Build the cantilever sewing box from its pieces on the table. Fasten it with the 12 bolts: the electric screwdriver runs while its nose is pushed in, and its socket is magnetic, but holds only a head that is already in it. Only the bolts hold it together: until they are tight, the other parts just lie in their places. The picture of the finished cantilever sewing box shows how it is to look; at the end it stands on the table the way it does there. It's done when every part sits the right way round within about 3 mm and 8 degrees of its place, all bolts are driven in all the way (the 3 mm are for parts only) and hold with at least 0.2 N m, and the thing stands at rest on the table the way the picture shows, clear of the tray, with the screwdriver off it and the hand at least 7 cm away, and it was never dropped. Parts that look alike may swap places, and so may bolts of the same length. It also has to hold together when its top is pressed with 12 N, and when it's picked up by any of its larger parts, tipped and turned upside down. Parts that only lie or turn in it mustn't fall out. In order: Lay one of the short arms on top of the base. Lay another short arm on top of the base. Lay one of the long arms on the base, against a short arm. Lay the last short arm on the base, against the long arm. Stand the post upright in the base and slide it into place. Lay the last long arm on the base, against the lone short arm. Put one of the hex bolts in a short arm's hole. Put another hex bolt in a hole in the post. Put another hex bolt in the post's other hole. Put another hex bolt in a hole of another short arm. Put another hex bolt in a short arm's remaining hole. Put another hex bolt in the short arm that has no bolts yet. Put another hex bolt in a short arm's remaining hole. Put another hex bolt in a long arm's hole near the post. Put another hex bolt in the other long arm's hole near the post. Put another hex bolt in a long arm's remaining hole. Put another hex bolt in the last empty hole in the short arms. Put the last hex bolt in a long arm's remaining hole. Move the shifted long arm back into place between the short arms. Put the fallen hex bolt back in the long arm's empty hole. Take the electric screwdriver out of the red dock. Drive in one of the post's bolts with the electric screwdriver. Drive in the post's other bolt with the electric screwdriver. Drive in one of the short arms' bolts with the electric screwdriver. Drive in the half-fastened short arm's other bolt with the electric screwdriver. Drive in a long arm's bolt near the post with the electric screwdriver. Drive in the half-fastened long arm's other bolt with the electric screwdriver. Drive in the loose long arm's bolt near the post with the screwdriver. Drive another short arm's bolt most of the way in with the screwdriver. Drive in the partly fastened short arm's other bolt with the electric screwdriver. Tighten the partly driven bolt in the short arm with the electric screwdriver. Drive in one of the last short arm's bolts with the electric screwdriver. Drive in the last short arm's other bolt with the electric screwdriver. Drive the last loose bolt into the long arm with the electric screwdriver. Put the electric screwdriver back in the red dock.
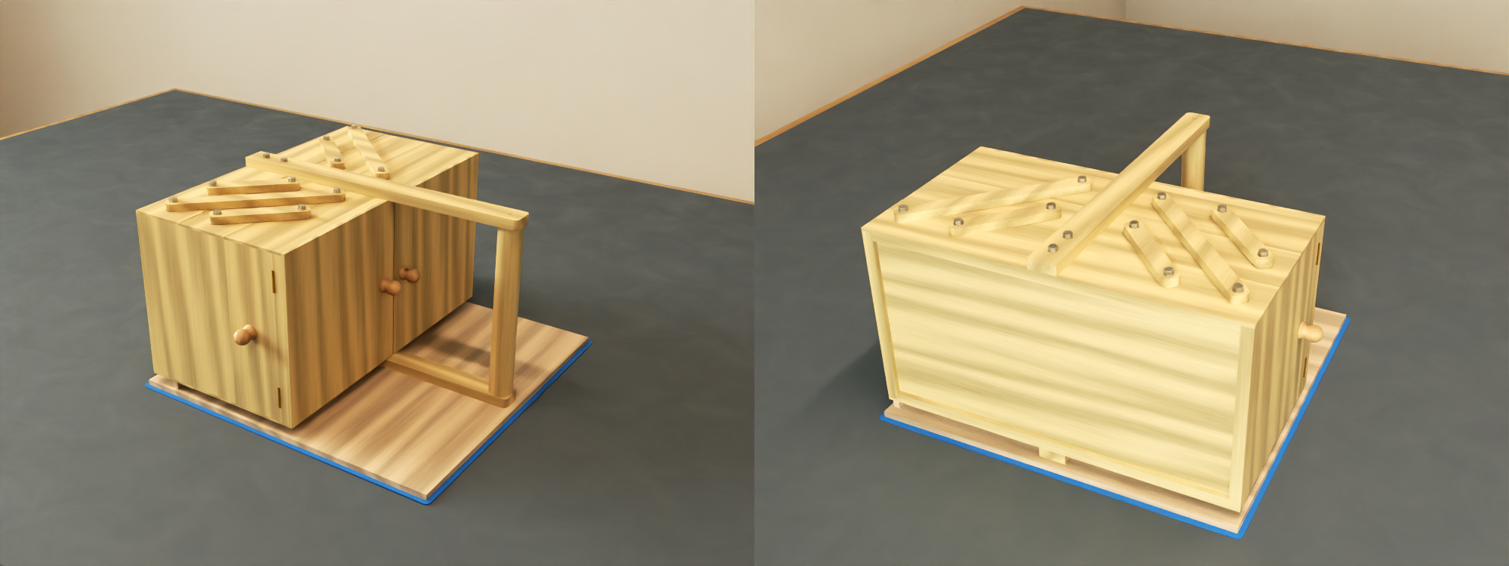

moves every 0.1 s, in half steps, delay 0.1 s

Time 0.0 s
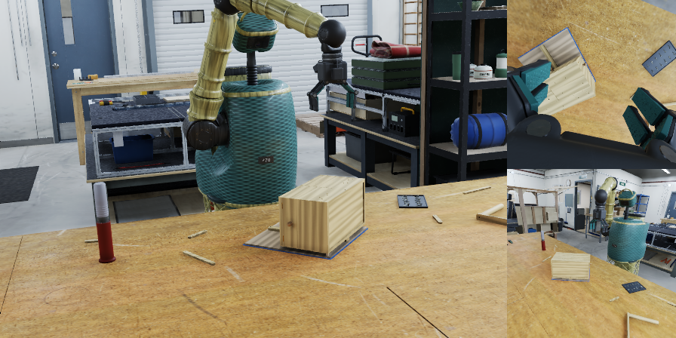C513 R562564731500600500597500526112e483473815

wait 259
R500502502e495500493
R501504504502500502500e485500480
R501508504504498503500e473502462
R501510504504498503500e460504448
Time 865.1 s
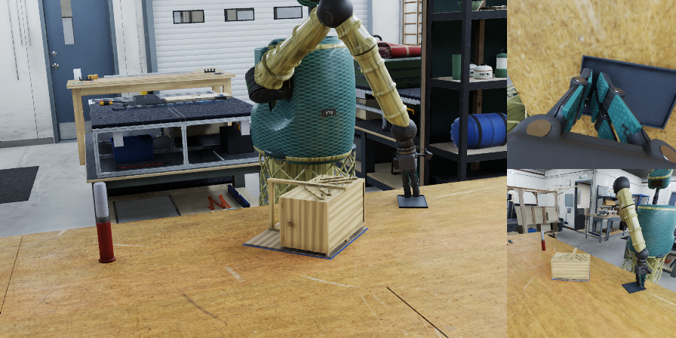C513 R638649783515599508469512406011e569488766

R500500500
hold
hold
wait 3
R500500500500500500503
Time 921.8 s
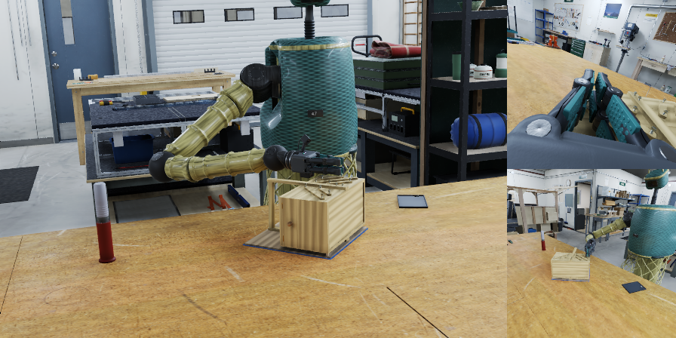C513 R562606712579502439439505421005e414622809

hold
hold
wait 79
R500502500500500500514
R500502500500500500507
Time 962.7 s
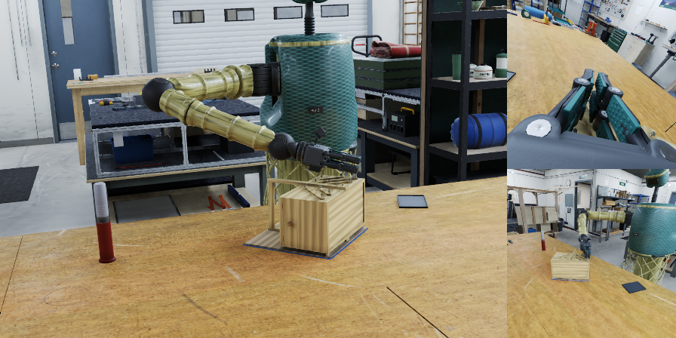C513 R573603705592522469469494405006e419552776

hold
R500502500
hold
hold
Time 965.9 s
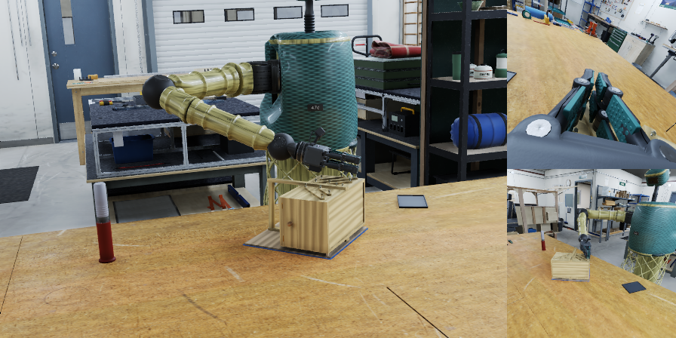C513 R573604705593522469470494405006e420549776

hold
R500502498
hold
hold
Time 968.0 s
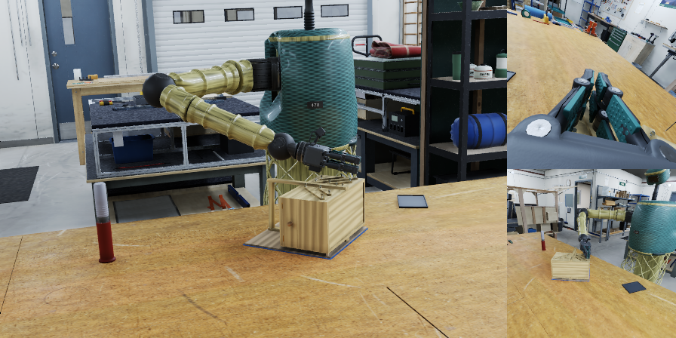C513 R573604705592522469469494405006e421548775

hold
Re507488495
hold
hold
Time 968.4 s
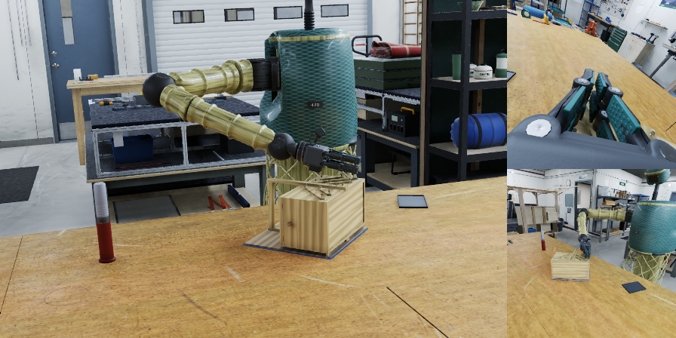C513 R573604705592522469469494405006e421547775

hold
hold
hold
R502500502
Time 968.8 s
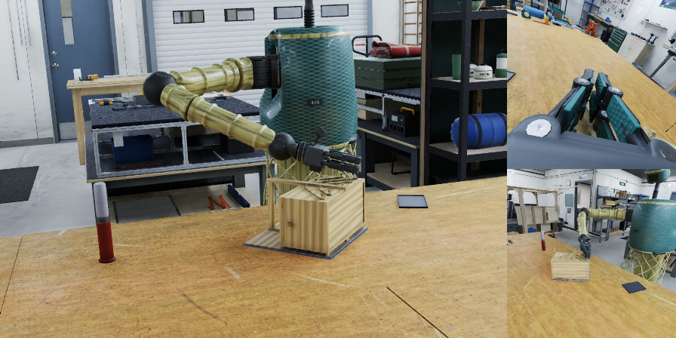C513 R574604705593522469470494405006e421546775

hold
hold
R502502502
R501502504
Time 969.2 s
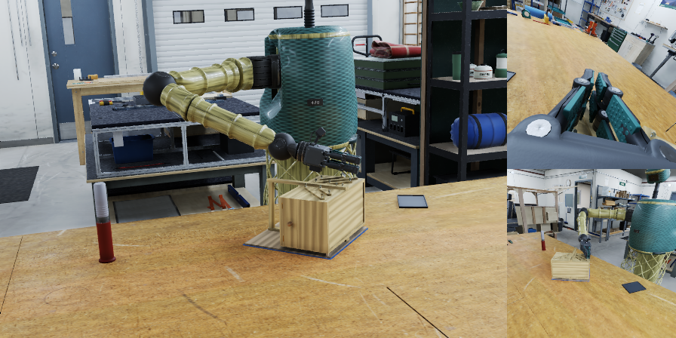C513 R574604705592522469469494405006e421546775

R499502504
hold
R498500502
hold
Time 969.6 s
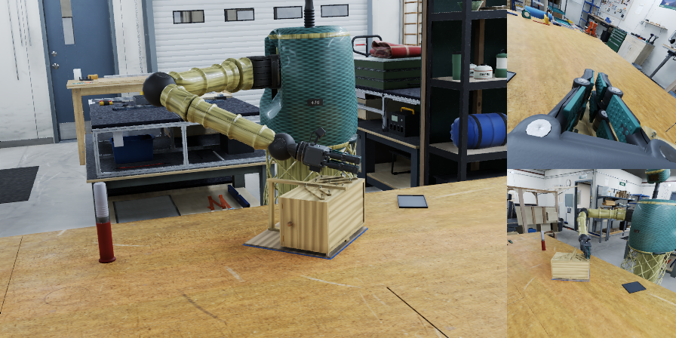C513 R574604705593522469469494405006e421547775

hold
hold
Re504486497
hold
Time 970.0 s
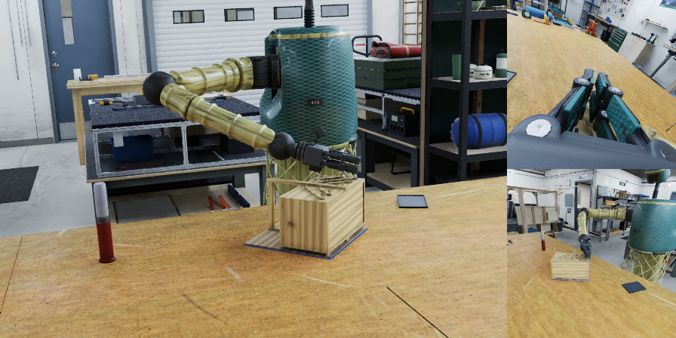C513 R573604706592522469470494405006e421546775

hold
R502504502
hold
hold
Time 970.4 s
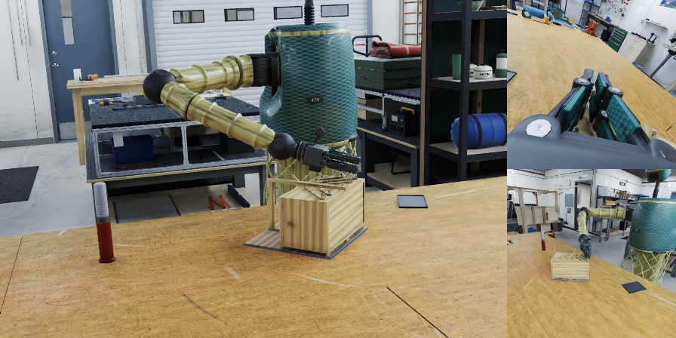C513 R573604706592522469469494405006e421545775

hold
R502500502
R500502502
hold
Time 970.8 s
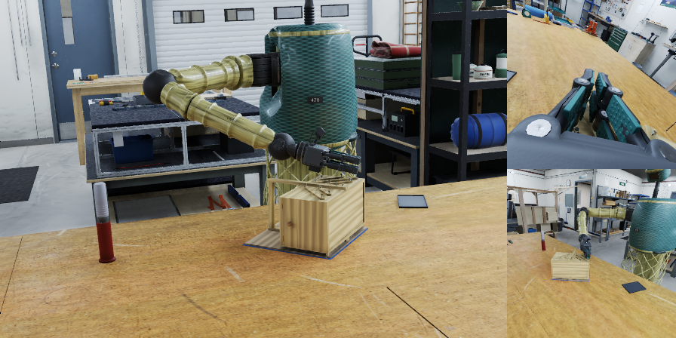C513 R573604706592522469469494405006e421545775

R500502500
R498502498
hold
R500502498
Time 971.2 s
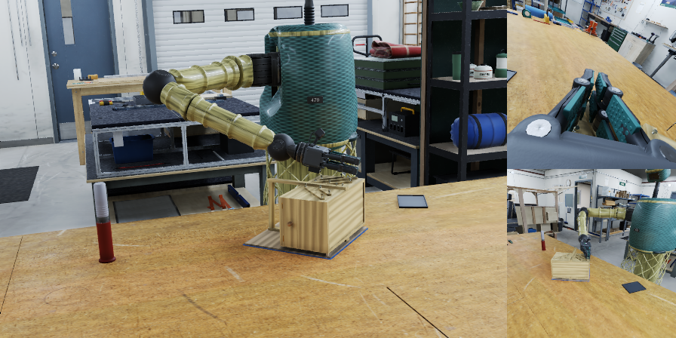C513 R573605705592522469470494405006e421545775

hold
hold
hold
hold
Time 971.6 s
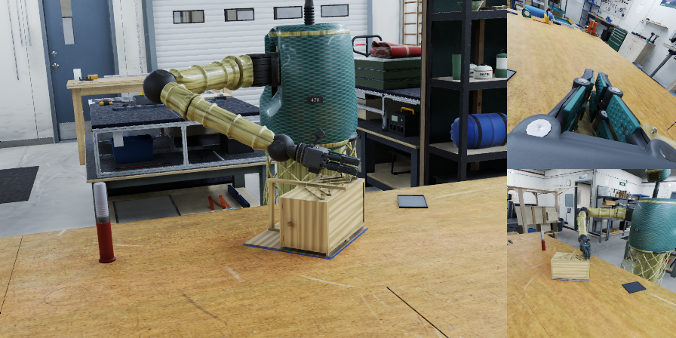C513 R573605705592522469470494405006e422545774

Re505484495
hold
hold
hold
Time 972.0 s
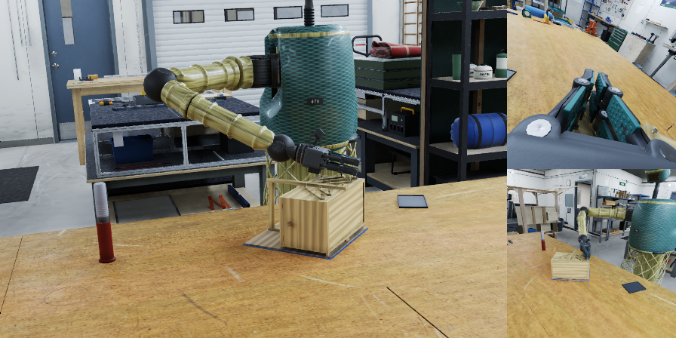C513 R573605705592522469470494405006e422543774

hold
R502504500
hold
R502504502
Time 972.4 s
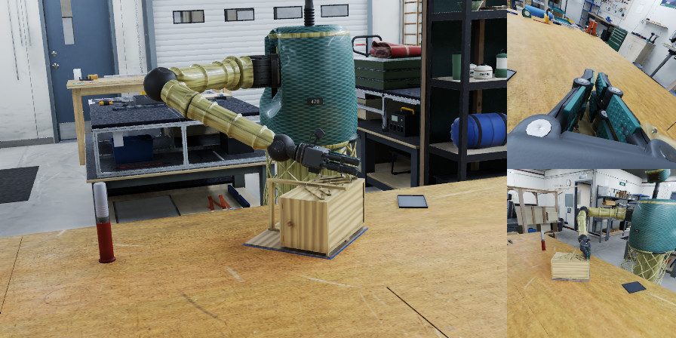C513 R573605705592522469470494405006e422543774

R500504502
R502506500
hold
hold
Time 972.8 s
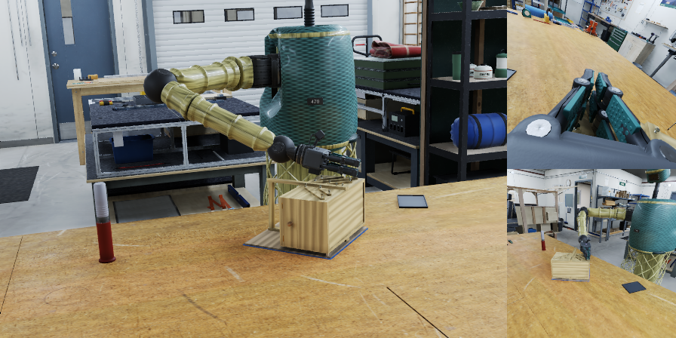C513 R573606705593522469470494405006e422544774

hold
hold
R502502502
hold
hold
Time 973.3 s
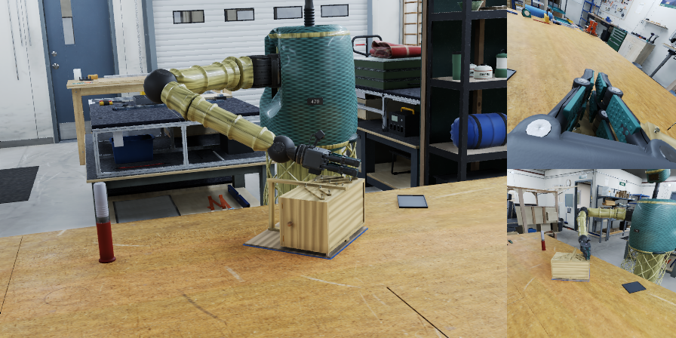C513 R573606705592522469469494405006e422544774

R500502502
R500502500
hold
hold
R500502498
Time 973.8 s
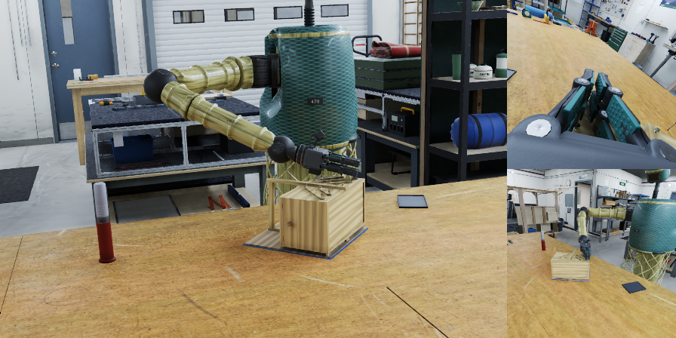C513 R573606705593522469470494405006e422544774

R502502498
hold
R502502500
hold
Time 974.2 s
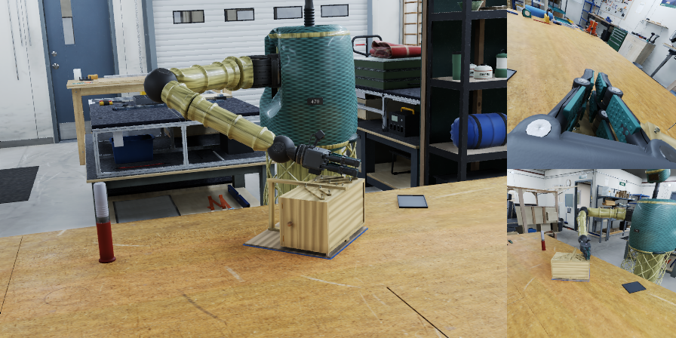C513 R573606705592522469470494405006e422543774

hold
hold
hold
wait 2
Re527436481
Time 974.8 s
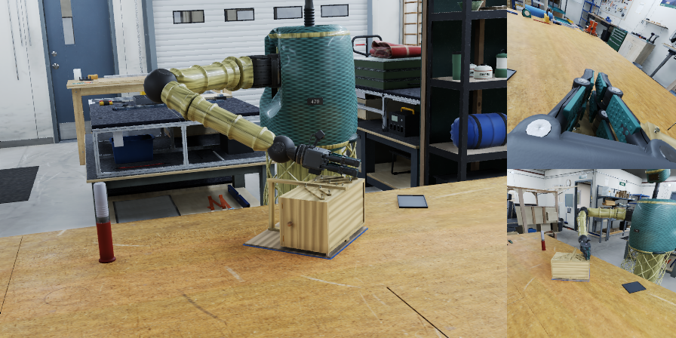C513 R573606705592522469470494405006e422544774

hold
R502502500
hold
hold
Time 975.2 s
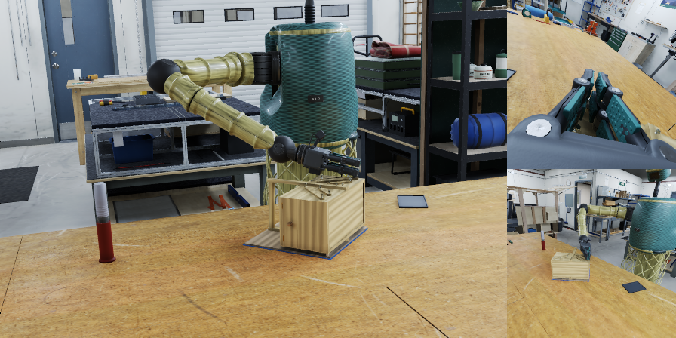C513 R573606706592522469470494405006e425536771

hold
hold
hold
hold
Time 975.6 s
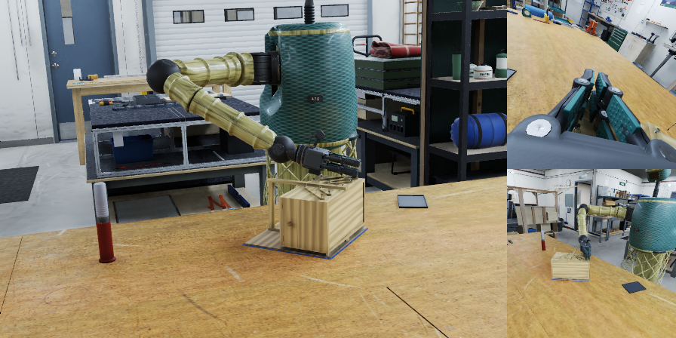C513 R573606705592522469470494405006e425536771

hold
hold
hold
hold
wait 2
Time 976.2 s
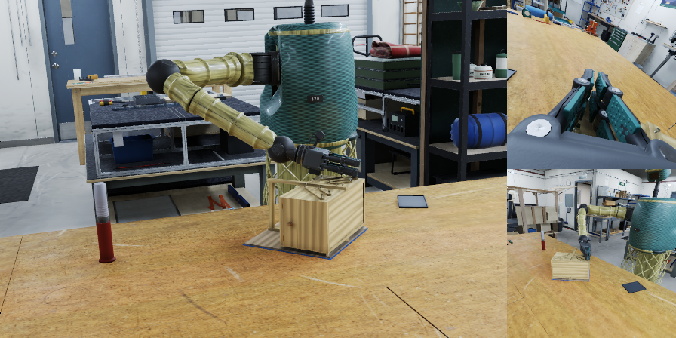C513 R573606705593522469470494405006e425536771

hold
hold
hold
hold
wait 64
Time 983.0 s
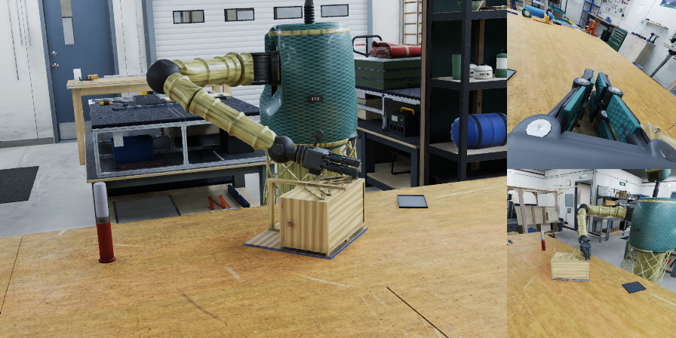C513 R573606705593522469470494405006e425536771

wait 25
R500502500500500500514
R500502500500500500507
hold
hold
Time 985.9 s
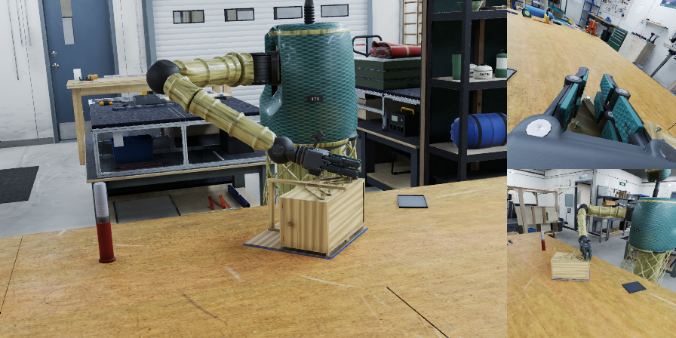C513 R573607705593522469470494405014e425536771

hold
R502494500
R502488500e496498503
R500476498e491500507
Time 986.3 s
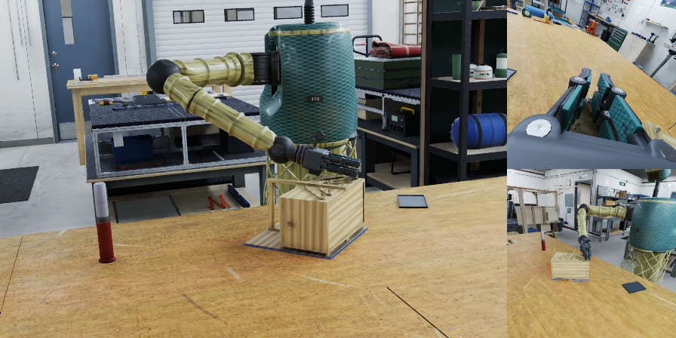C513 R573606705593522469470494405013e425536771

R499466496500500502500e484500512
R493458489499504504500e478508517
R486456482501510508500
R478456471500518514500
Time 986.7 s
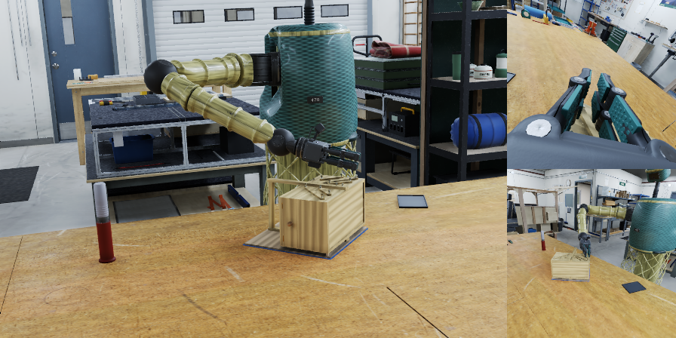C513 R573599704592523468469494405013e422537774

R472464466502522518500e461586535
R461470461502526518500e472562529
R457468458504530519500e484518516
R460472468508530519504
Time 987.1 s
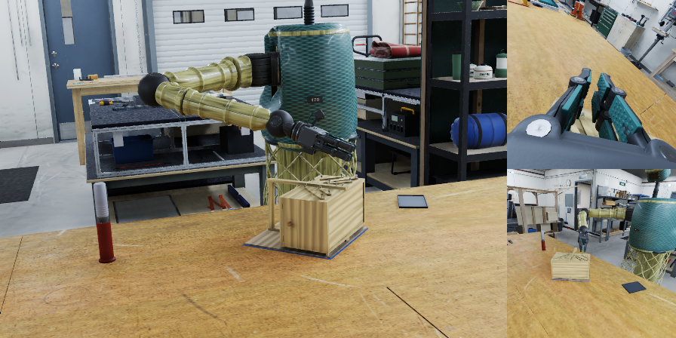C513 R566591697582534455456490411013e416548780

R460484485514528518500
R458490496520526515508
R459494507525526511500e491476507
R462496513527526510503
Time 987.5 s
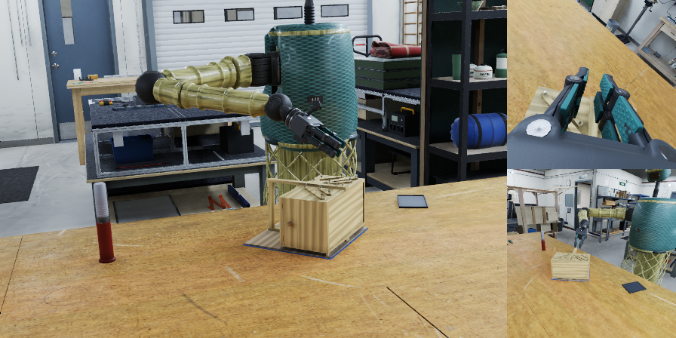C513 R557587693566549443439491421022e413545782

R464498515529526510500
R464494515529524512504
R464498515529524512500e502468498
R464498513529526510504
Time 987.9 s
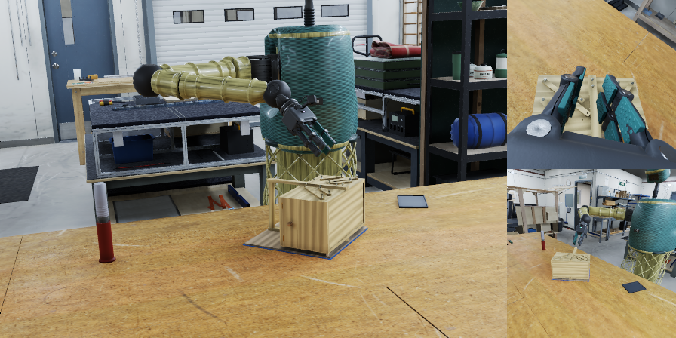C513 R548586695552564443425501433030e412538783

R464498515531526510500
R461500517531524512504e506472497
R461496517529524512500
R461496519529526510504
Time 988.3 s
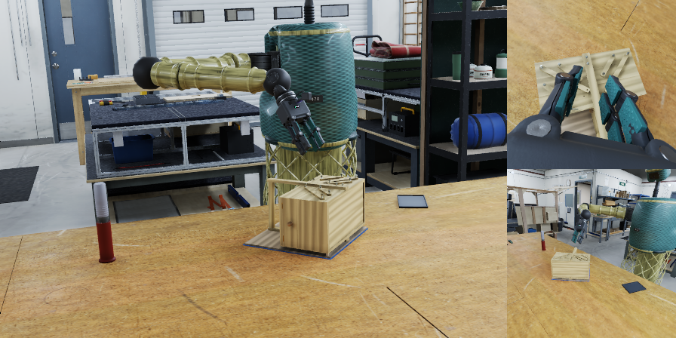C513 R539585698536579450414508450039e412532783

R461494519529526510500
R461500521529524512503e507480495
R459498519531524512500
R459498517531526510504
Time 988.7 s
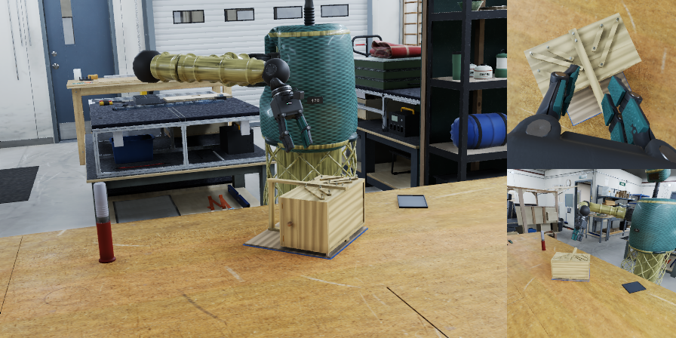C513 R530584702522590462406510469047e413528783

R461498517529526510500
R461496517529524512504e509486493
R461494517529524512500
R462494515529524510504
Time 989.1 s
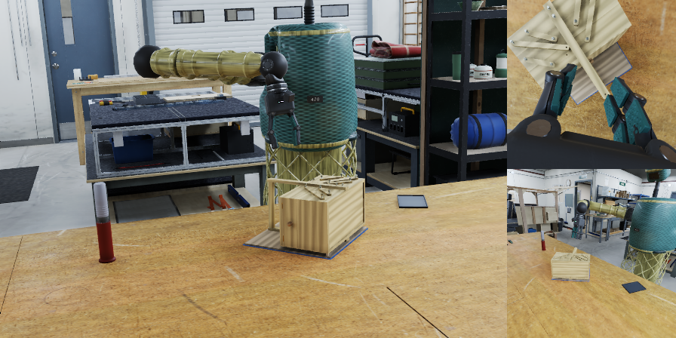C513 R521583706510597479401507489056e414524783

R466496514527522510500
R474496511521518507500
R483498506513512506500
R492500503508506503500
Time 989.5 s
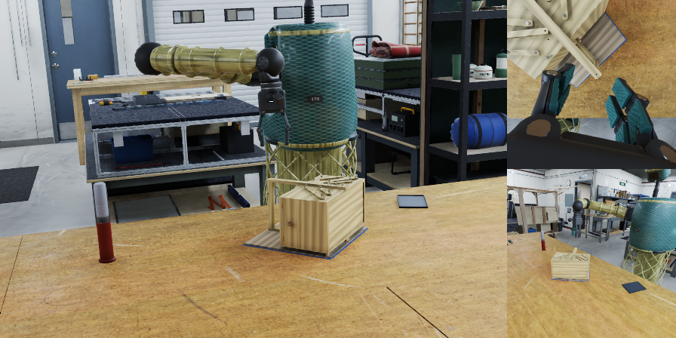C513 R514582709502600496400502506060e415521782

R498500502
hold
hold
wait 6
Re506472501
